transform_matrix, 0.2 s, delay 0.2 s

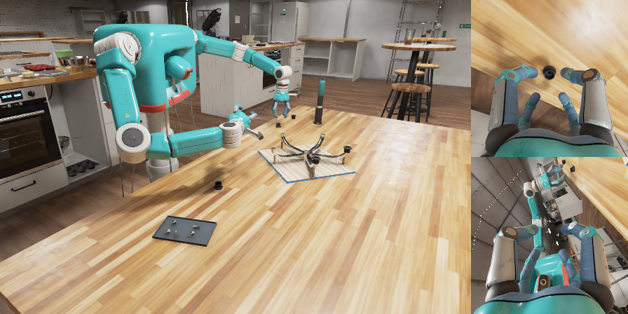R 403 -82 187, 0 100 0, -93 0 -38, 50, tips 0 -31 123, 32 0 123, 0 32 123, -32 0 124. L 502 390 68, -1 0 -100, 86 -51 0, 50, tips 0 31 123, 32 0 123, 0 -32 123, -31 0 123. Base. Camera 623 -1159 512, -21 89 -41, 97 23 0
right matrix: 0.375 -0.927 0.000 0.403 0.002 0.000 1.000 -0.082 -0.927 -0.375 0.002 0.187; gripper: 0.050; thumb: 0.000 -0.031 0.123; index: 0.032 0.000 0.123; middle: 0.000 0.032 0.123; ring: -0.032 0.000 0.124
left matrix: 0.513 0.858 -0.005 0.502 0.858 -0.513 0.000 0.390 -0.003 -0.004 -1.000 0.068; gripper: 0.050; thumb: 0.000 0.031 0.123; index: 0.032 0.000 0.123; middle: 0.000 -0.032 0.123; ring: -0.031 0.000 0.123
base: 0.000 0.000 0.000

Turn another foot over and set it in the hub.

right matrix: 0.375 -0.927 0.000 0.402 0.001 0.000 1.000 -0.082 -0.927 -0.375 0.001 0.187
left matrix: 0.513 0.858 -0.005 0.499 0.859 -0.513 0.000 0.389 -0.003 -0.004 -1.000 0.053; ring: -0.031 0.000 0.122
base: 0.000 0.000 0.001
